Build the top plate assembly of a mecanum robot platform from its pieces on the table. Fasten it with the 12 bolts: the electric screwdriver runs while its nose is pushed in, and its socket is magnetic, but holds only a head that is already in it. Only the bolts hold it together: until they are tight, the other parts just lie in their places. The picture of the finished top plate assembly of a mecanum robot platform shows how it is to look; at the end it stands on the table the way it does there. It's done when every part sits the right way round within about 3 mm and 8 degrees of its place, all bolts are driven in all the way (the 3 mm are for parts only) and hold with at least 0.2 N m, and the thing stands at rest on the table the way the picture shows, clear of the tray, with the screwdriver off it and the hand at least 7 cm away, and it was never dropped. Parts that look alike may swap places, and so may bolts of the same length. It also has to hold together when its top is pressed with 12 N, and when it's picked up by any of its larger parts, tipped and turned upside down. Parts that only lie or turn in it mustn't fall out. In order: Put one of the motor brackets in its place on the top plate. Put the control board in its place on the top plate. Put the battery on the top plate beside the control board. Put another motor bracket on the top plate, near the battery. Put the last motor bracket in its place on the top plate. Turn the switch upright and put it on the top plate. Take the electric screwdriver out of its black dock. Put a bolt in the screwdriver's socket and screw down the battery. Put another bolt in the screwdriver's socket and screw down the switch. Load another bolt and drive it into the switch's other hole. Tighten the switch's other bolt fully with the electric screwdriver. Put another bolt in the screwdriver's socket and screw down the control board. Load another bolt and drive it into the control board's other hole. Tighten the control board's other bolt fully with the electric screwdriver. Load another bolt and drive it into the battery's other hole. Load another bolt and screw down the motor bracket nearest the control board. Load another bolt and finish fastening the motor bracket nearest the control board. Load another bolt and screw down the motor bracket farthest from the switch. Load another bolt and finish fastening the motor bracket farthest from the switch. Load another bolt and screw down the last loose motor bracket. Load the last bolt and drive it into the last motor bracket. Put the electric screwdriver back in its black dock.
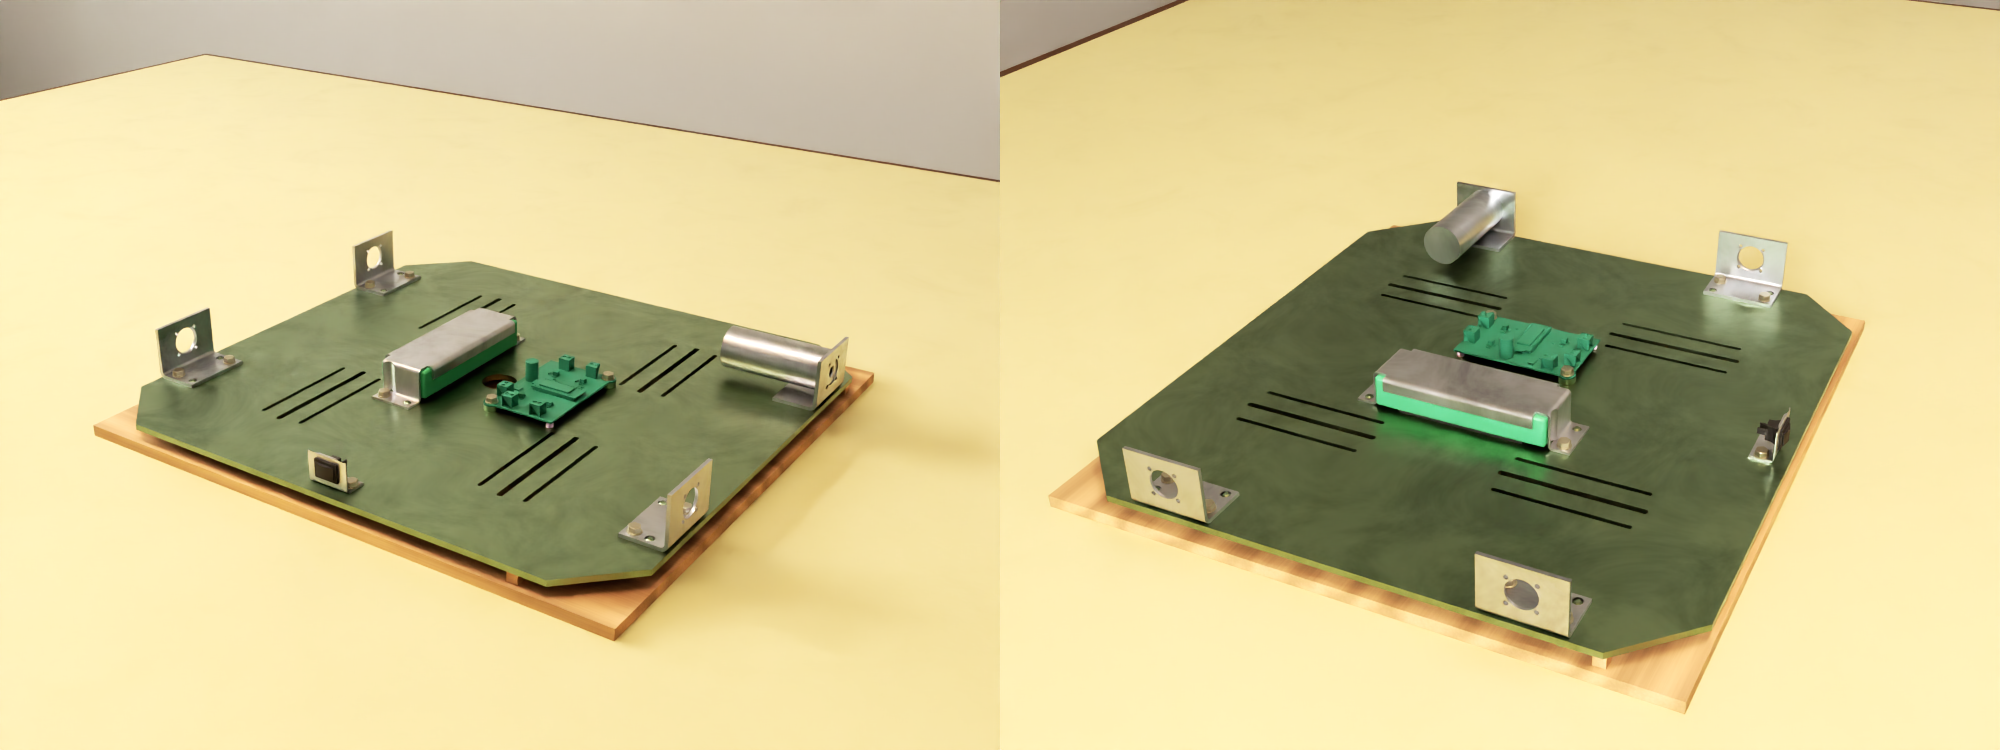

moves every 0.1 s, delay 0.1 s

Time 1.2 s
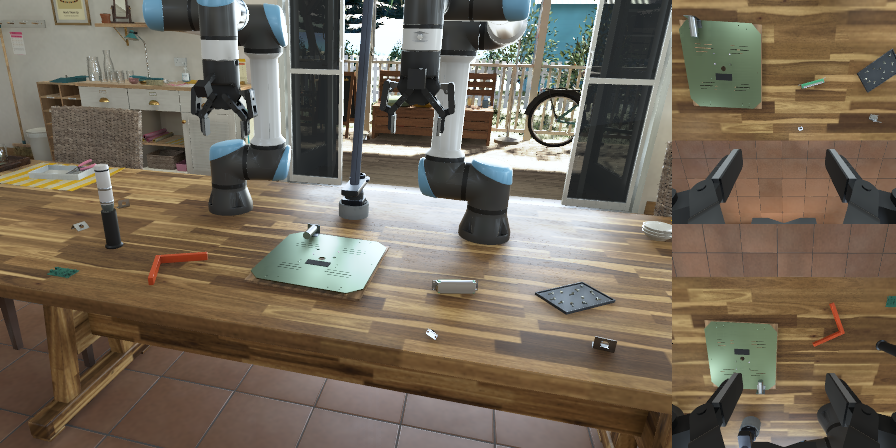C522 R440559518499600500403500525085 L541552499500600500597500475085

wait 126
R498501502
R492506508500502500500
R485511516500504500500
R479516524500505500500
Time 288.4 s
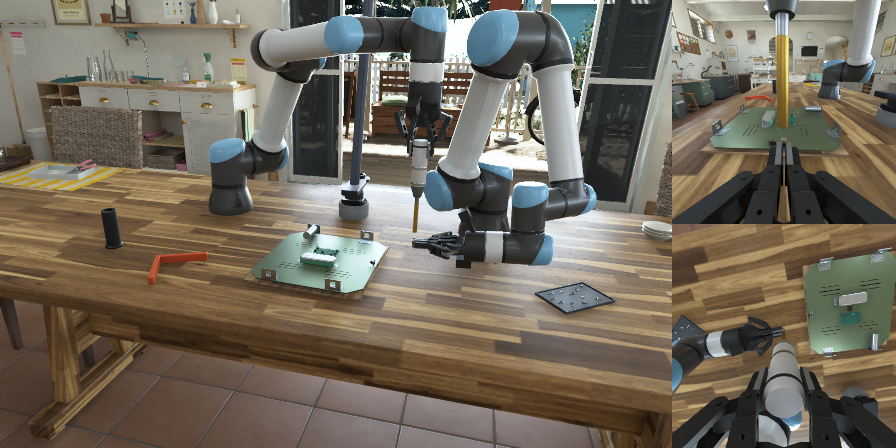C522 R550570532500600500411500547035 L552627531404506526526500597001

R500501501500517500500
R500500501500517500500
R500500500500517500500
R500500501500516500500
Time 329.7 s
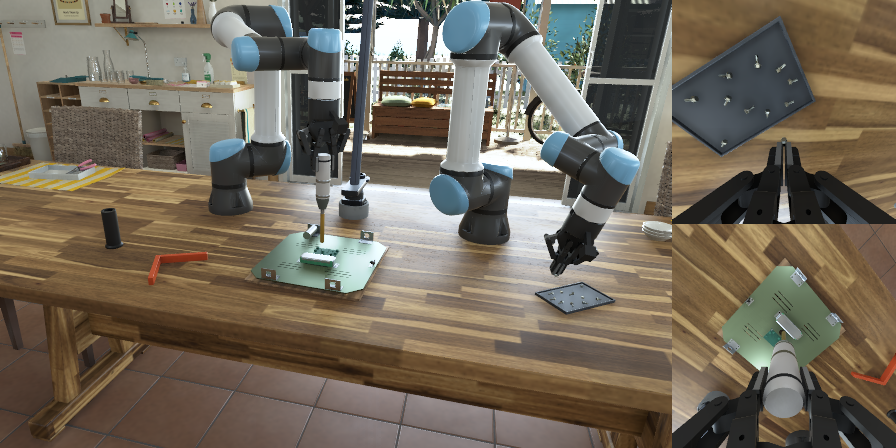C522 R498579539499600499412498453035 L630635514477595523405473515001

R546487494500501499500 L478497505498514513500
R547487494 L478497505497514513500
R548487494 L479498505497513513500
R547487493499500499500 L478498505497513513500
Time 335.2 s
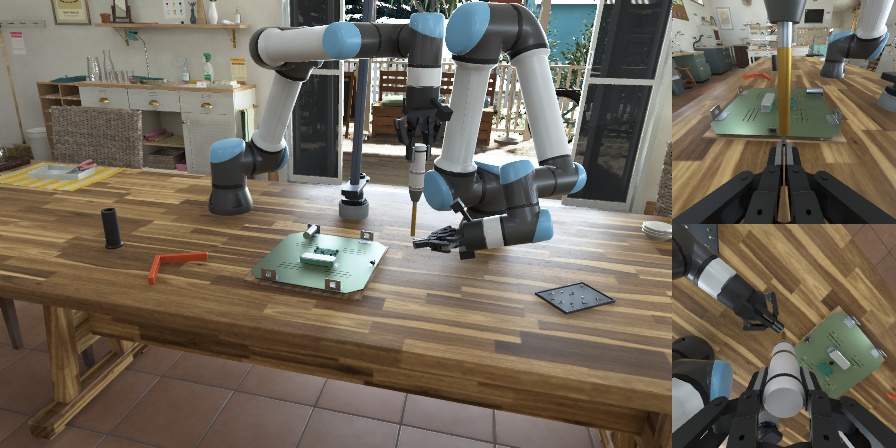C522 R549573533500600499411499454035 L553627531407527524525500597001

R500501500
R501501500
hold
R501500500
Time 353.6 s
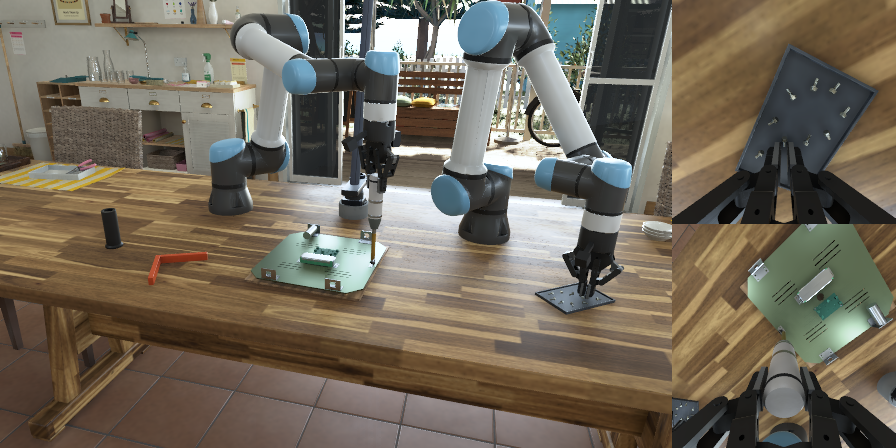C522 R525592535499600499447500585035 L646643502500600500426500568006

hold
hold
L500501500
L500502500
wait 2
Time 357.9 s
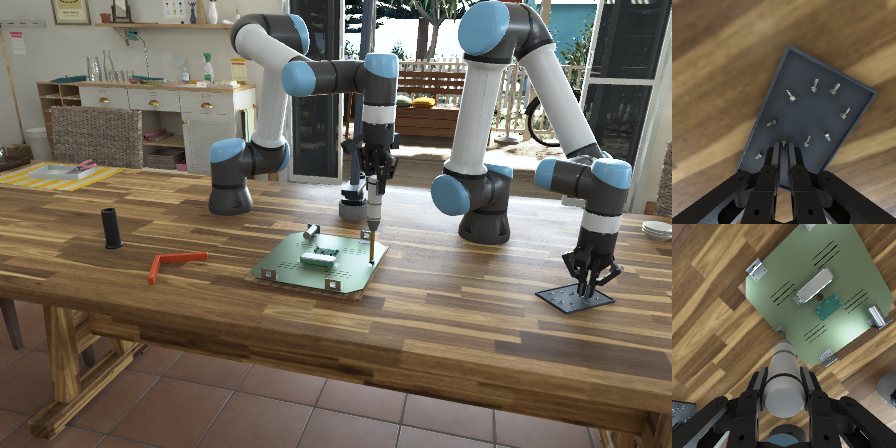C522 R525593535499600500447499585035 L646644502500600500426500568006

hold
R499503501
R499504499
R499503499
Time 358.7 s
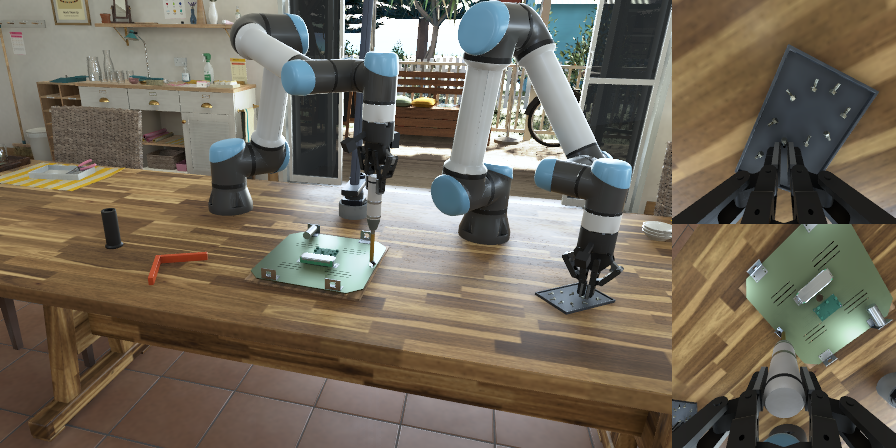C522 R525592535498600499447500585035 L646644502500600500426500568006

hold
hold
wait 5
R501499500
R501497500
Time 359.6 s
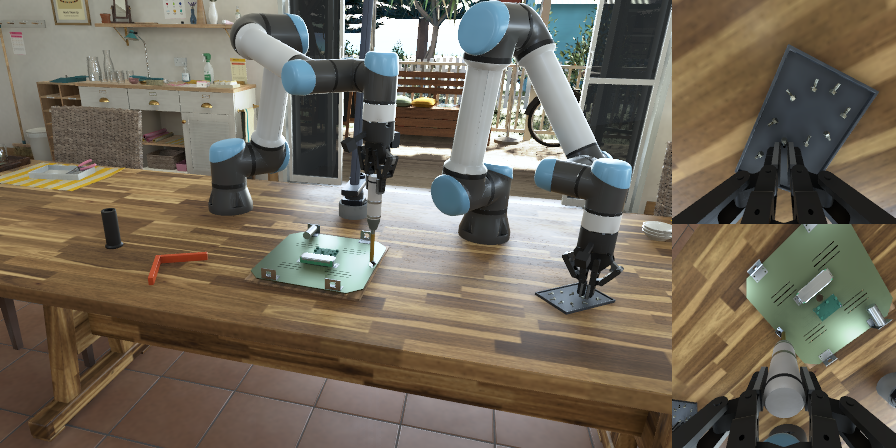C522 R525592535498600499447500585035 L646644502500600500426500568006

hold
hold
R500500499
R500501499
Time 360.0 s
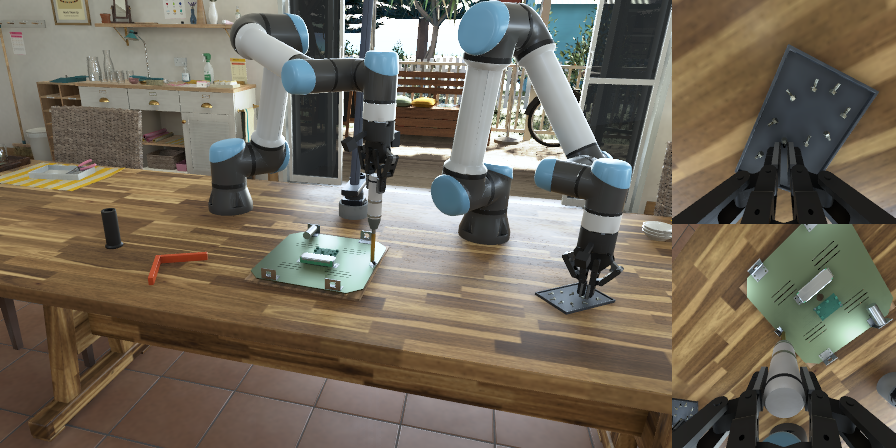C522 R525592535499600499447500585035 L646644502500600500426500568006

R500502500
R499503500
R499505501
R499505500
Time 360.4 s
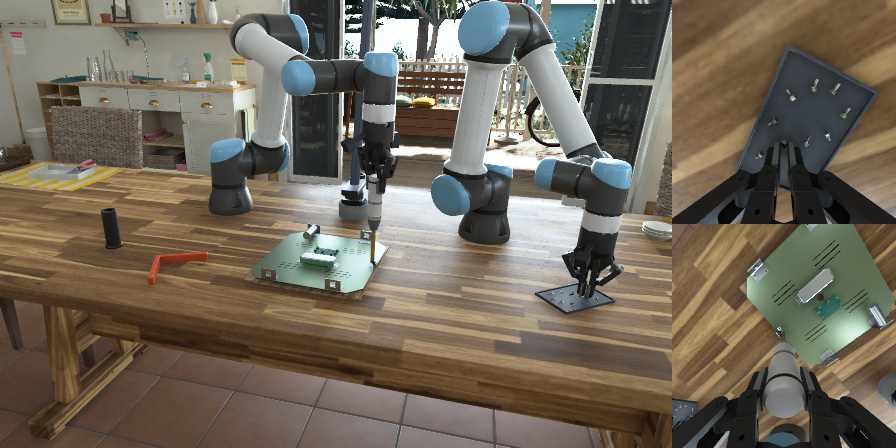C522 R525593535499600499447500585035 L646644502500600500426500568006

R500504501
R501504500
R501503501
R500503501
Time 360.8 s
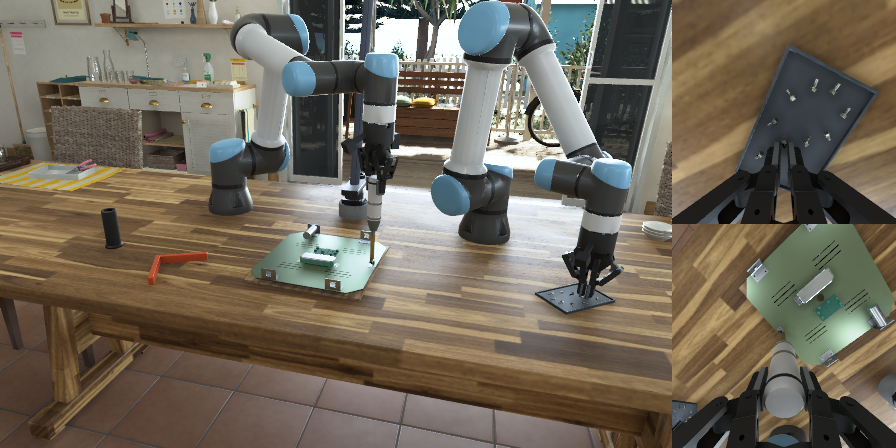C522 R525593535498600499447500585035 L646644502500600500426500568006

R499503501
R499503500
R500503499
hold
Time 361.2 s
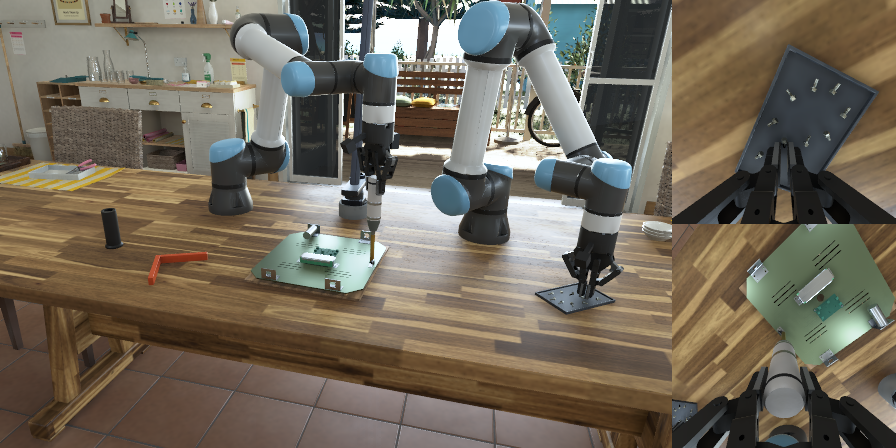C522 R525593535499600499447500585035 L646644502500600500426500568006

hold
R501502500
R501501500
R501499500
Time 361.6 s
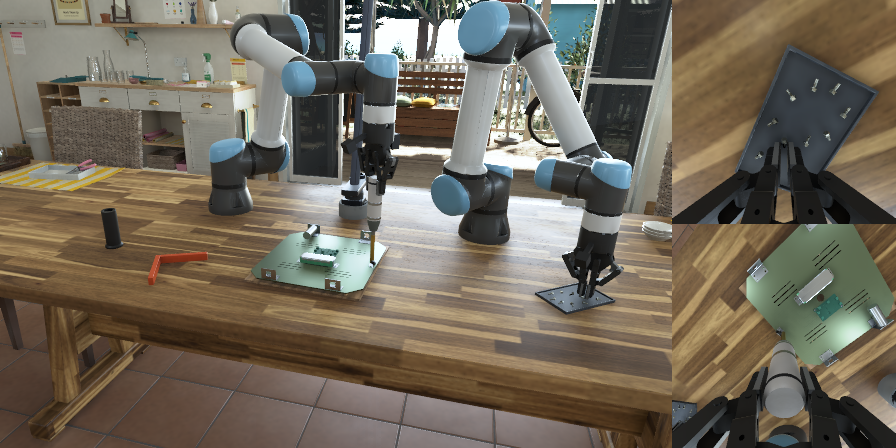C522 R525593535498600499447500585035 L646644502500600500426500568006

hold
hold
hold
hold
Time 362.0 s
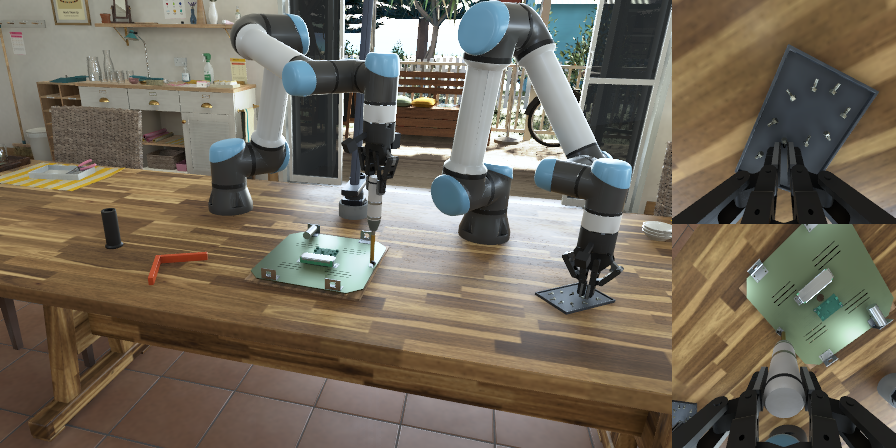C522 R525593535498600499447500585035 L646644502500600500426500568006

hold
hold
hold
hold
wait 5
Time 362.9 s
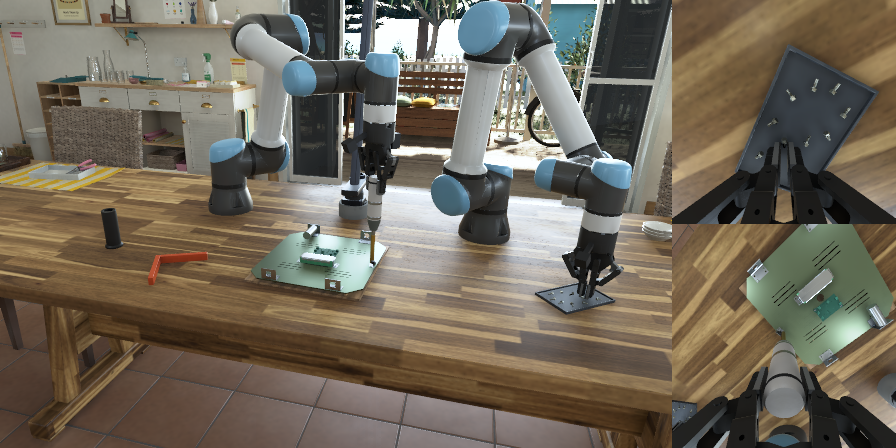C522 R525593535498600499447500585035 L646644502500600500426500568006

hold
hold
hold
hold
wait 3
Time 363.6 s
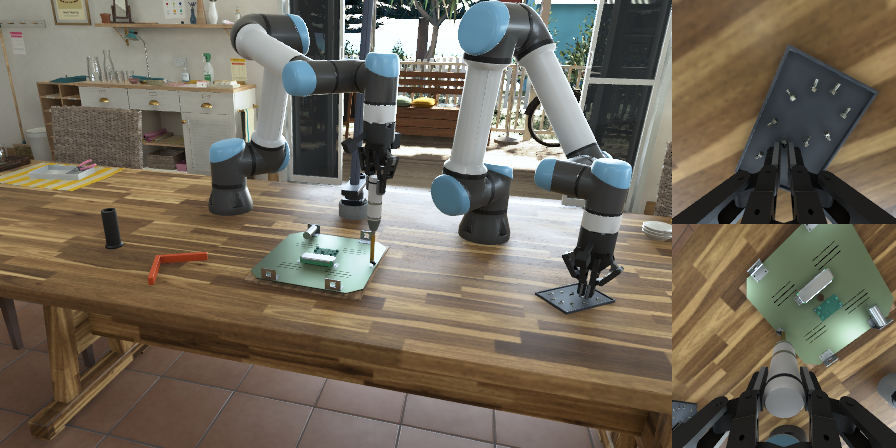C522 R525593535498600499447500585035 L646644502500600500426500568006

hold
hold
hold
hold
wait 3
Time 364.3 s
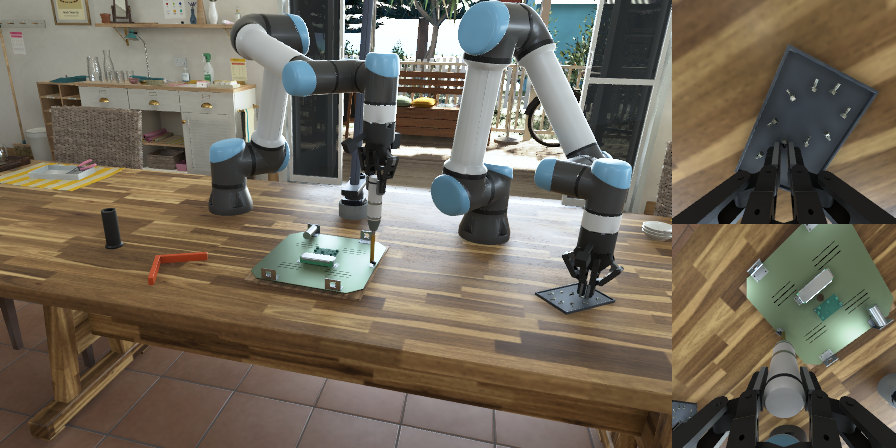C522 R525593535498600499447500585035 L646644502500600500426500568006

hold
hold
hold
hold
hold
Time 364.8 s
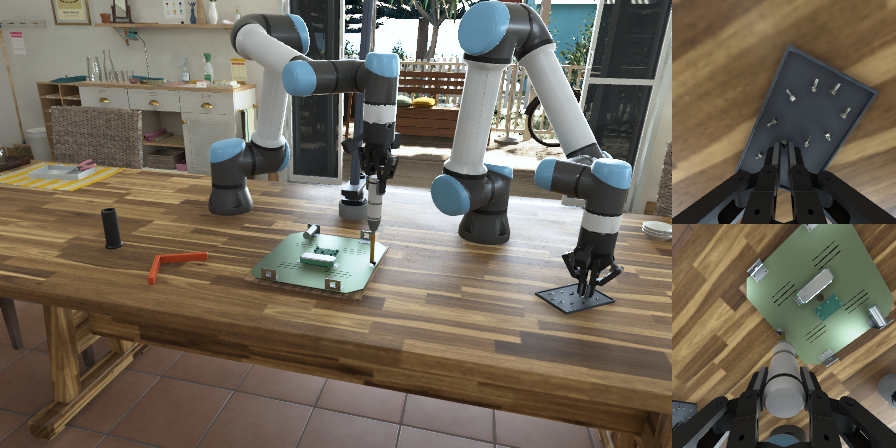C522 R525593535498600499447500585035 L646644502500600500426500568006

hold
hold
hold
hold
hold
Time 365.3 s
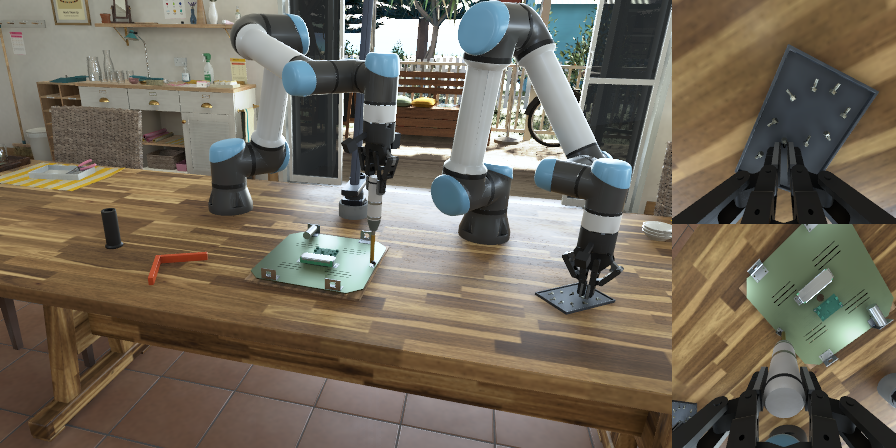C522 R525593535498600499447500585035 L646644502500600500426500568006

hold
hold
hold
hold
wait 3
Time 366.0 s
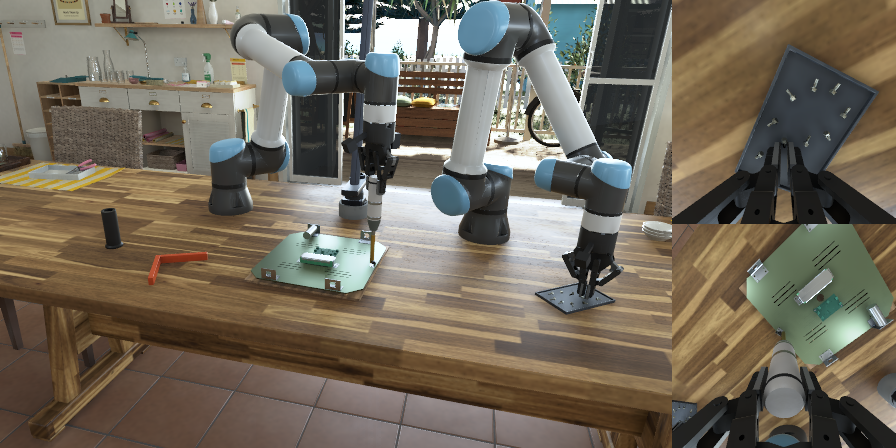C522 R525593535498600499447500585035 L646644502500600500426500568006

hold
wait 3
L500501500500500500493
R500497500
R500493500
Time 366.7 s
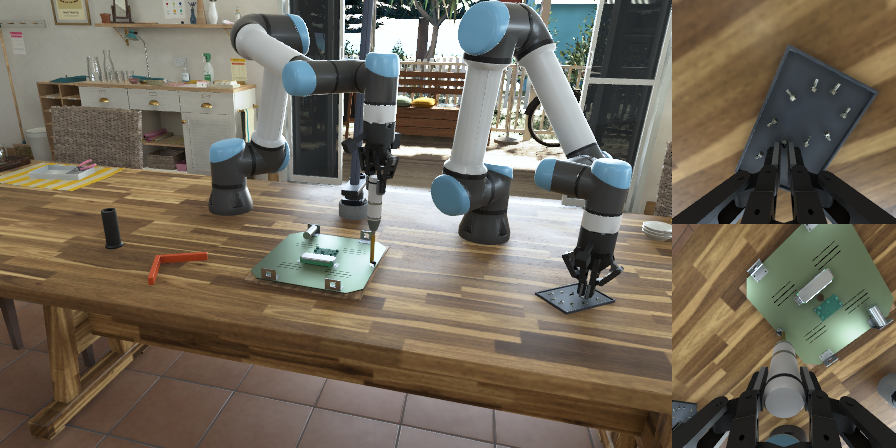C522 R525593535498600499447500585035 L646644502500600500426500568006

R501486500
R501478500
R500477500
R500480500
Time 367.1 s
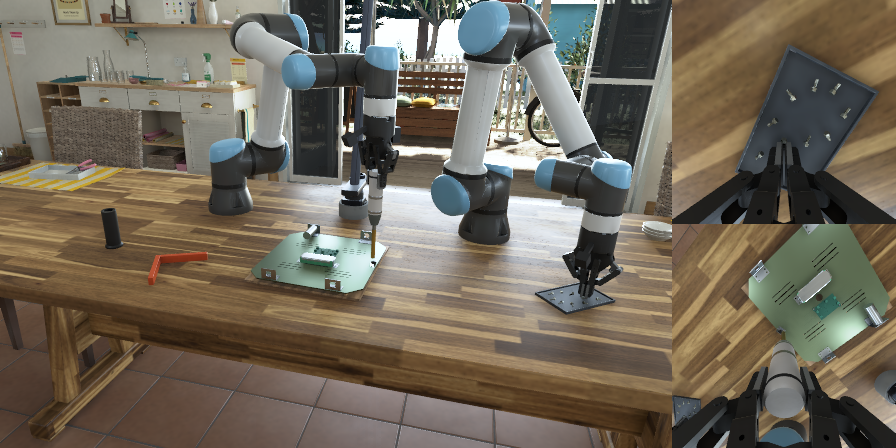C522 R525588535499600499447500585035 L646644502500600500426500568001

R500487500 L500500500
L500498500
L500495500
L500494500
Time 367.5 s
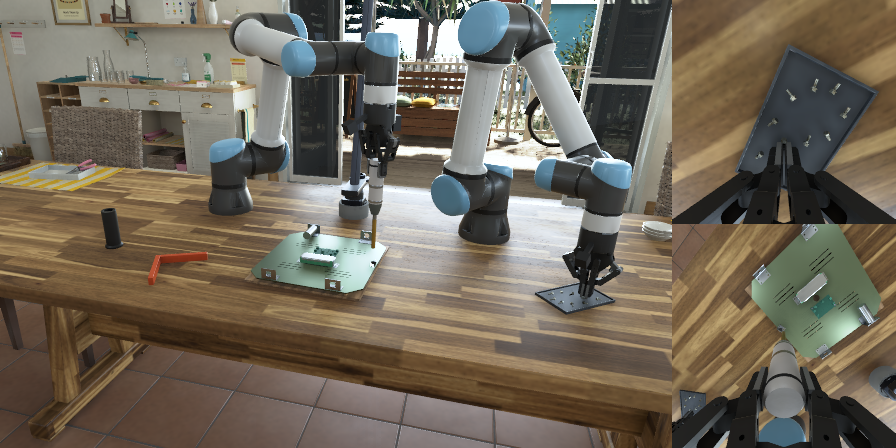C522 R525582535499600499447500585035 L646644502500600500426500568001

L500495500
hold
hold
hold
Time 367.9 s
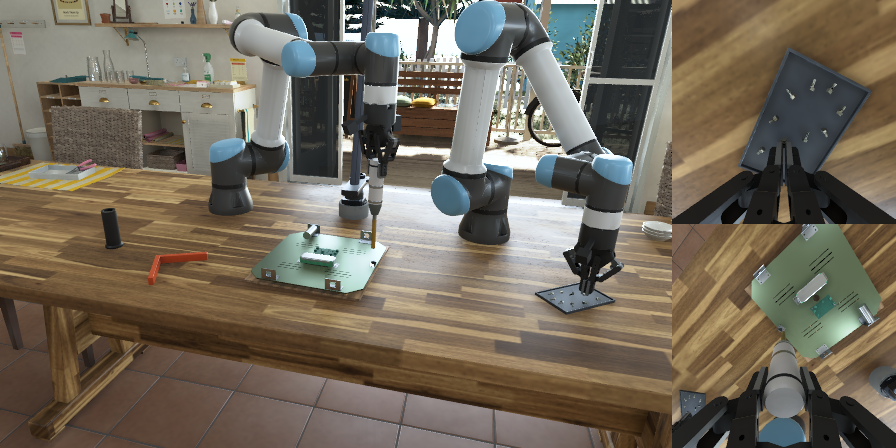C522 R525582535499600499447500585035 L646641501500600500426500568001

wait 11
R503496500 L499496500500501501500
R510492499 L497487501500502501500
R518486498 L492484503501504504500
R526482497500499500500 L484490506503509508500
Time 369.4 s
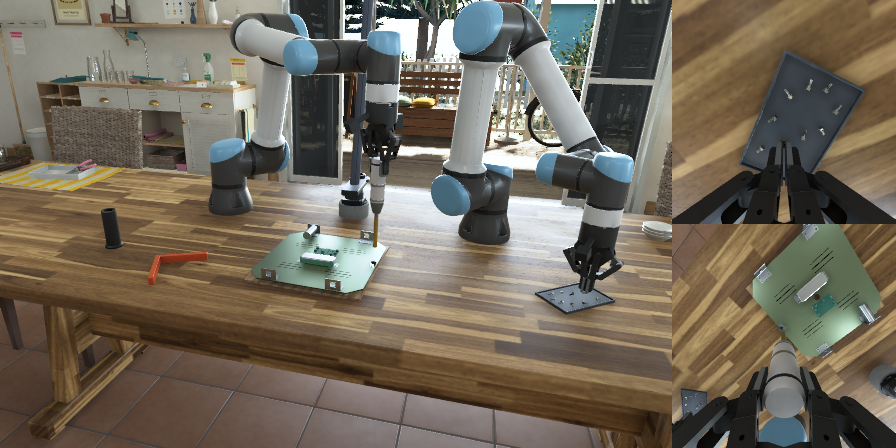C522 R527581535499600499447500585035 L646639502499600500427500569001

R533477497 L478496508504512512500
R536475496500499500500 L476497508504513513500
R534477496 L475497508503513514500
R529483496 L474498508503513514500
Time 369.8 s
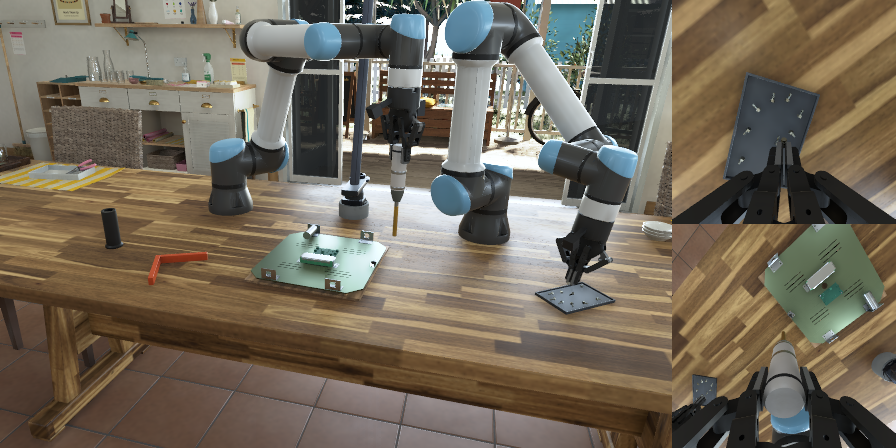C522 R540572534498600499446500584035 L637636505485599505440487579001

R522490497 L473498509503513515500
R512501498 L473497509502513515500
R505507499 L472497509501513516500
R502507499 L473497509501512516500
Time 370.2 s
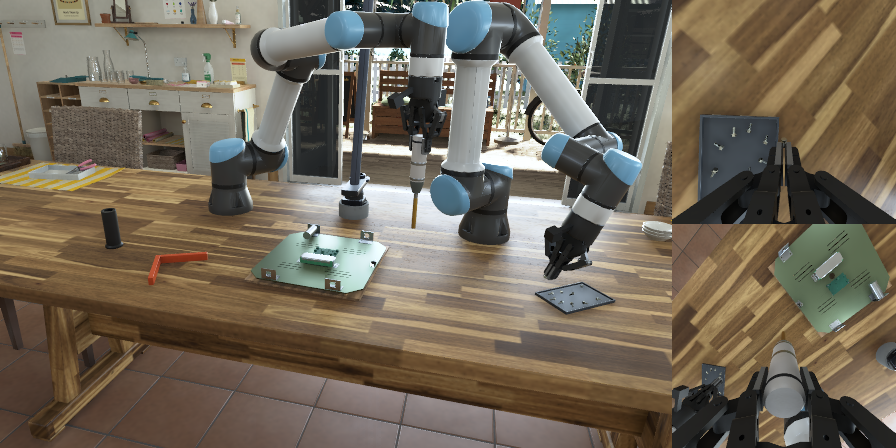C522 R550568533498600499445500584035 L626635508467594513461474588001

R501504500 L472497509501511516500
R500503500 L471498509501511516500
R499501500 L470498509500510517500
L469497510500510518500
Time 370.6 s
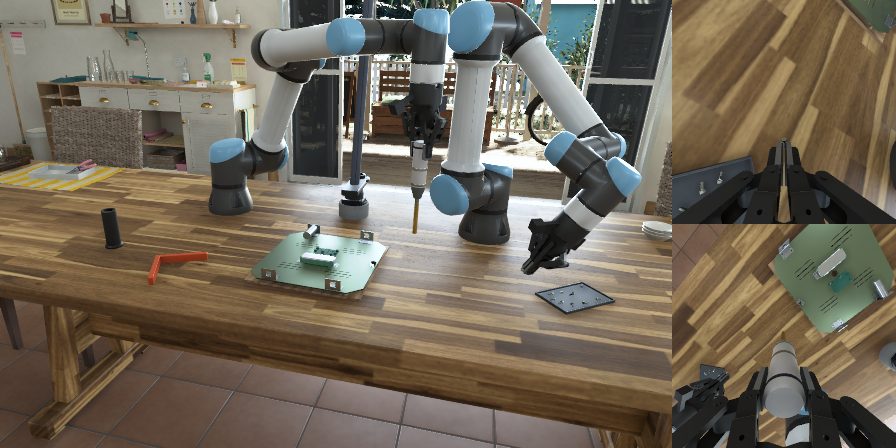C522 R550571533499600499446500584035 L614634512451584521483467593001

L470496510499509517500
L470496510499508518500
L470497510498507518500
L469497511498507518500
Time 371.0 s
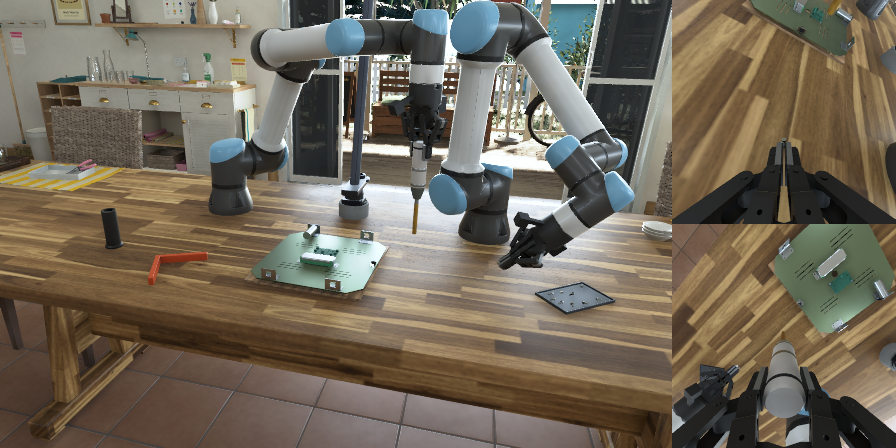C522 R550571533499600499445500584035 L599632517433568528506468594001

L467497511498506519500
L467497512498505519500
L466497512497504519500
L464496511497502519500
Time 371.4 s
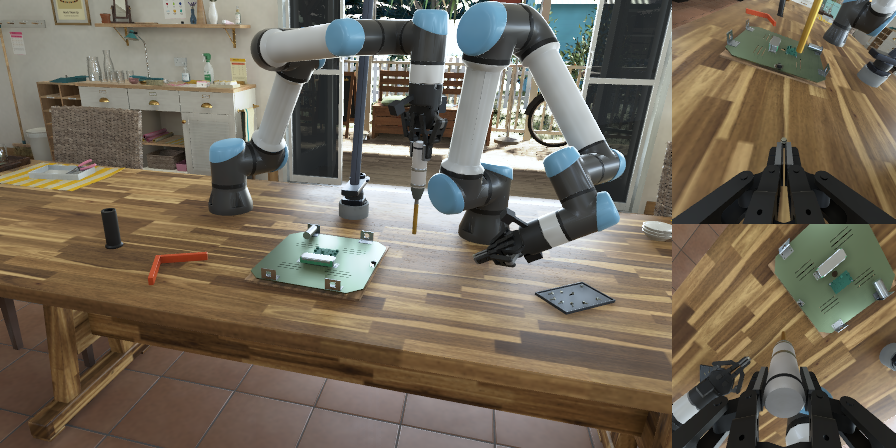C522 R550571533499600499445500584035 L587631521421552532521474594001

L463496511497501519500
L461496511496500519500
L461496511496498519500
L462495511497497518500
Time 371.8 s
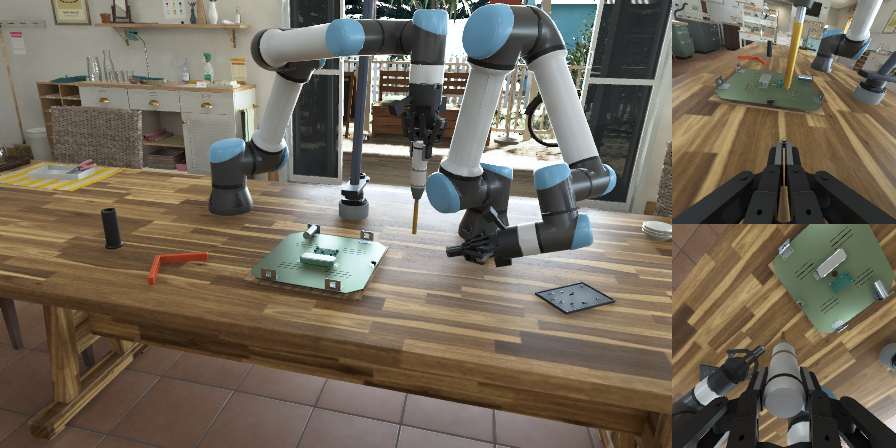C522 R550571533499600499445500584035 L571630526410530533530486595001

L466496510497497515500
L473497508498497511500
L481499506499497508500
L488500504499497505500
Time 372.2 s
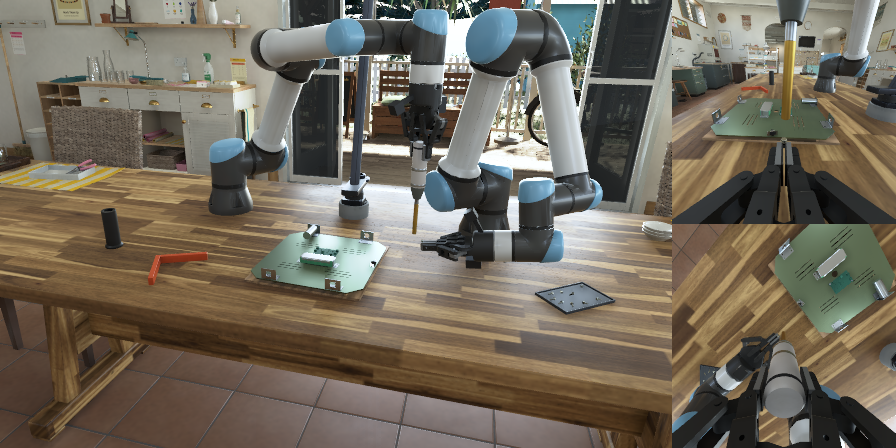C522 R550571533499600499445500584035 L556628530405512528528497596001

L493500503499498503500
L495499502499499502500
hold
hold
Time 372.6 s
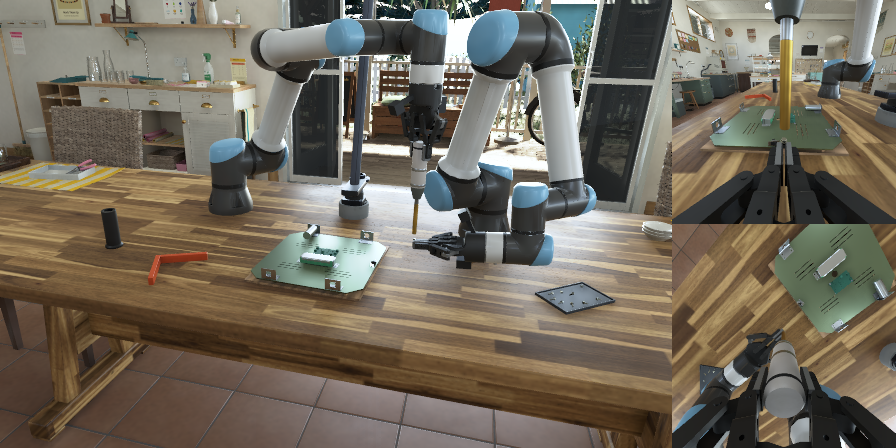C522 R550571533499600499446500584035 L552628531404507526526500597001

L500500500
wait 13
R500500500
R498502500
R497504500
R497504500 L500499500
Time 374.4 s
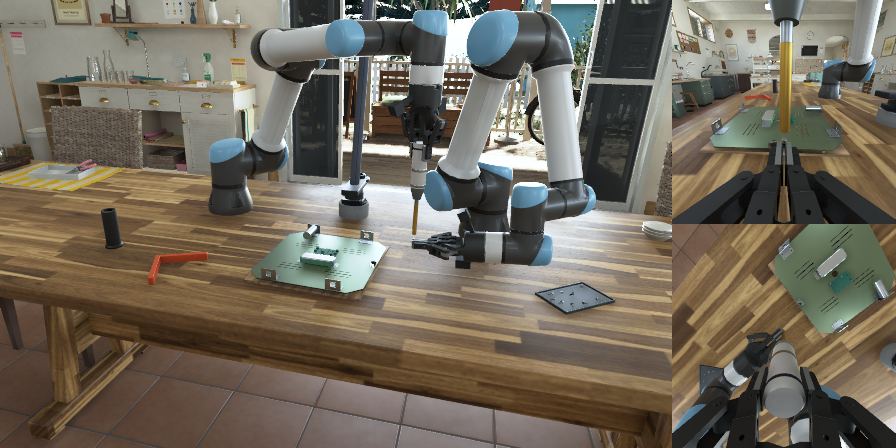C522 R549572533499600499445500584035 L552628531404507526526500597001

R498503500
R498503500
R499502500 L500501500
R501501499
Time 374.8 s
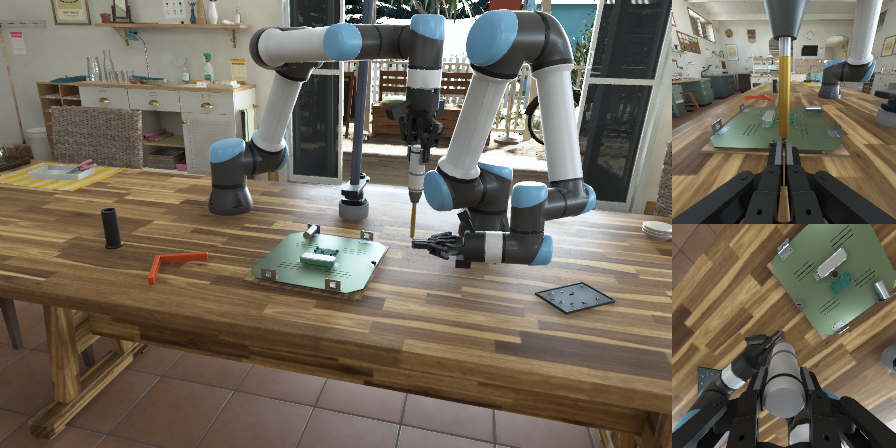C522 R549574533499600499445500584035 L552627531404507526526500597001

hold
R501501500
R501501500
R502501500 L500499500
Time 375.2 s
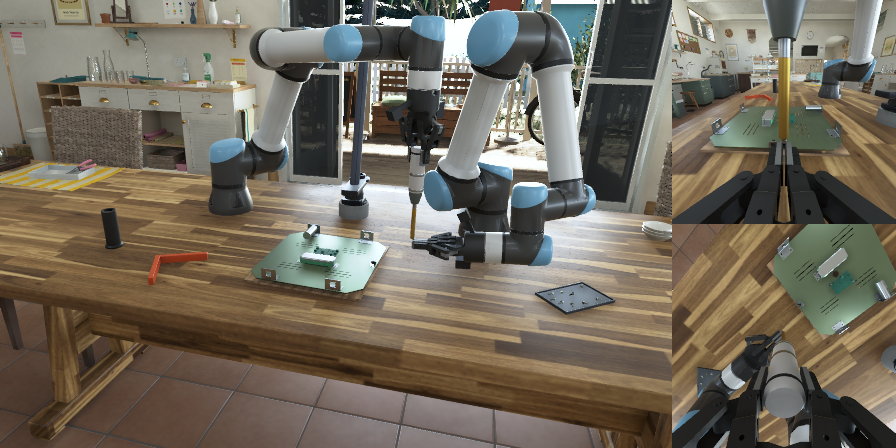C522 R549574532499600499446500584035 L552628531404507526526500597001

L500498500500500501500
R502501500
L500499500
hold
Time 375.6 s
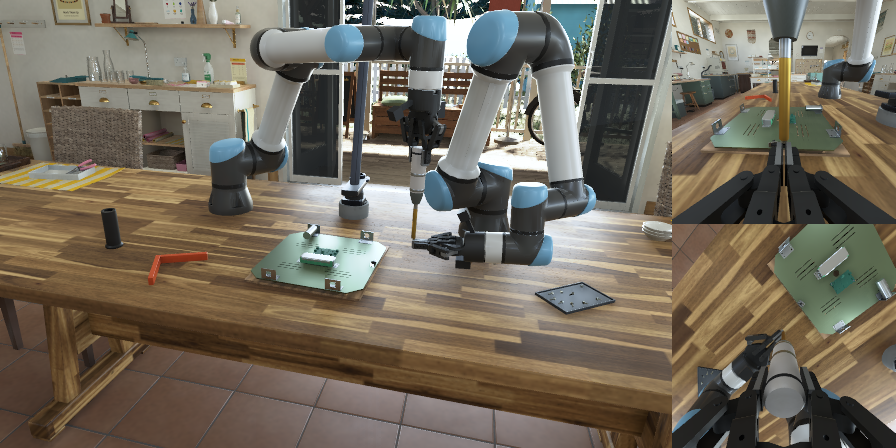C522 R550574532499600499446500584035 L552628531404507525526500597001

hold
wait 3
R500500500500497500500
R500499500500494500500
R500499500500489500500
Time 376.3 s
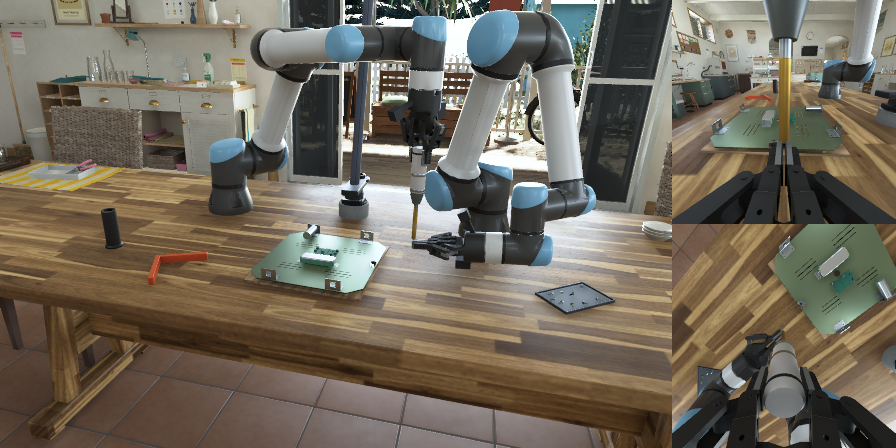C522 R550574532499600499444500583035 L552628531404506525526500597001

R500499500500485500500
R500499501500482500500
R500499501500481500500
R500499500500481500500
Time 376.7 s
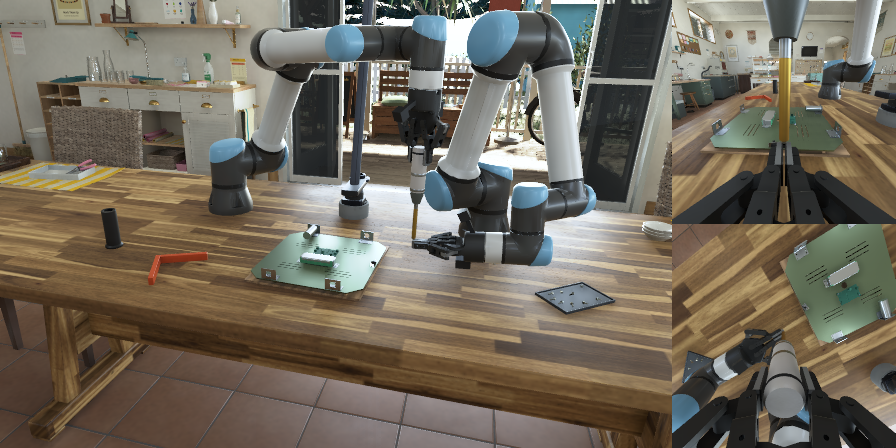C522 R550574532499600499428500570035 L552628531404506526526500597001

R500500500500482500500
R500500500500482500500
R500500500500481500500
R499500500500481500500
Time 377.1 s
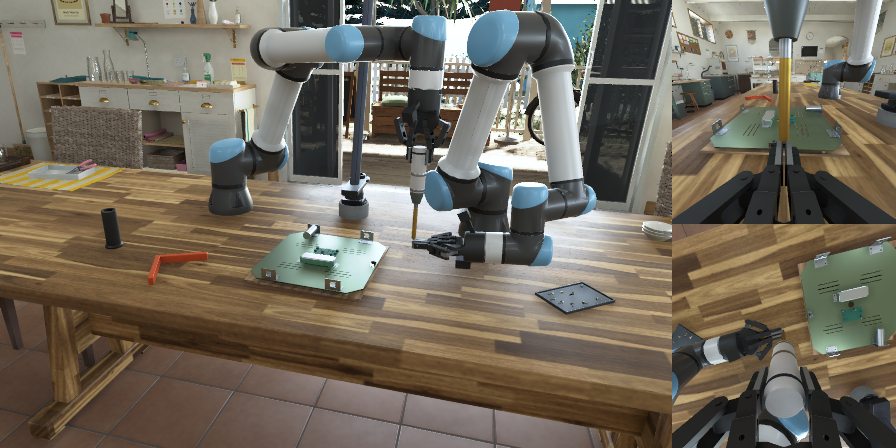C522 R550574533499600498412500547035 L552628531404506526526500597001

R499500500500482500500
R499500500500482500500
R500500500500482500500
R500499500500481500500
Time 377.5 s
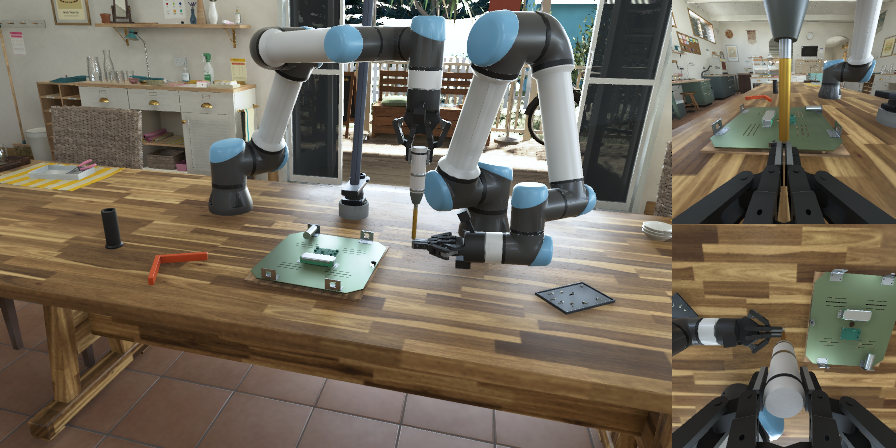C522 R549574533499600498402500520035 L552628531404506525526500597001

R500499500500481500500
R499499500500482500500 L500500500500500499500
R499499500500482500500 L500500500500500497500
R499499500500481500500 L501499500499500495500
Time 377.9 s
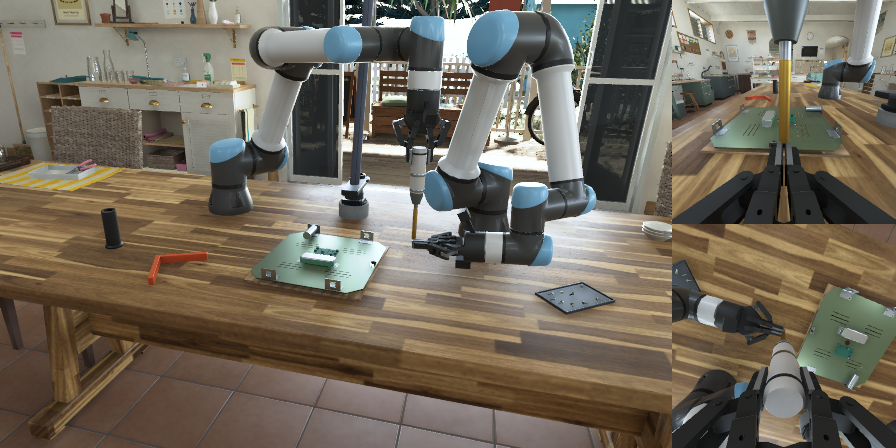C522 R549574533500600498400500492035 L552627531404507525525500597001

R500499500500481500500 L502499500498500494500
R499499500500483500500 L502499499498500494500
R499500499500486501500 L501499499498500494500
R499500500500488501500 L501499500498500494500
